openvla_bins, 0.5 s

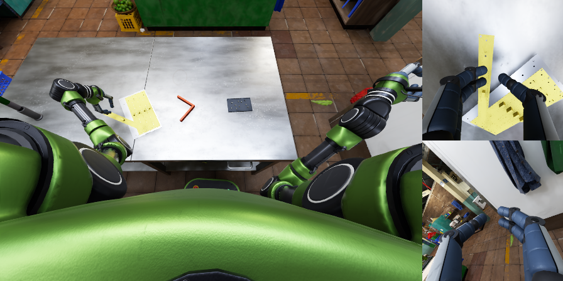R 631 -182 447, 94 -29 17, 23 93 29, 19, tips 0 -19 145, 12 17 146, -12 17 147. L -581 -184 843, 0 36 93, 41 -85 33, 19, tips 0 19 145, 12 -18 147, -12 -18 147. Base. Camera 1539, 0 -36 -93

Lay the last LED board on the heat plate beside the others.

128 128 128 128 128 128 38 128 128 128 128 128 128 128 128 128 112 144 121 128 126 122 39 128 128 128 128 128 128 128 128 128 128 128 128
